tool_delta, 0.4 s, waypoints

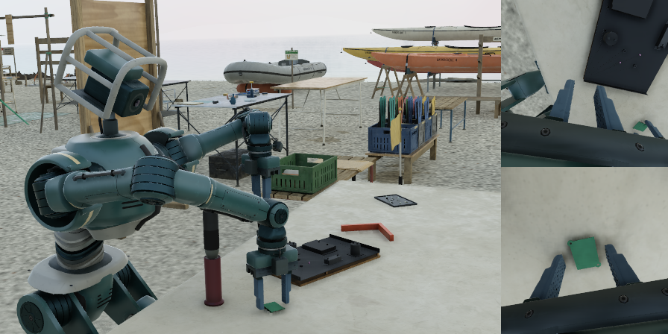R 34 597 1369, -1 100 0, 89 1 46, 57. L 19 438 1690, 1 100 0, 64 0 -77, 29. Base. Camera 1379, -1 20 98, 100 3 0

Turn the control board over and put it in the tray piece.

R500500508500500500500 L500500500500500500500 B500500500
